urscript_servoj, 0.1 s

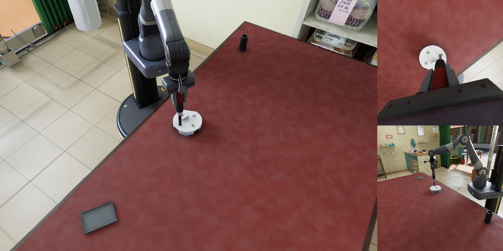R joints 17 37 68 0 75 -10, 554 -147 192, 0 0 -100, -11 -99 0, 31. Torso joints 430. Base. Camera 1190 -524 966, -52 34 -78, 55 84 0
servoj([0.2924, 0.6525, 1.1835, 0.0060, 1.3020, -0.1802])
rq_move(184)
set_torso([0.430])
set_base([0.000, 0.000, 0.0000])

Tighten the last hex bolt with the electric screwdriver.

servoj([0.2905, 0.6415, 1.1723, 0.0056, 1.3249, -0.1606])
rq_move(255)
set_base([0.000, 0.000, 0.0001])
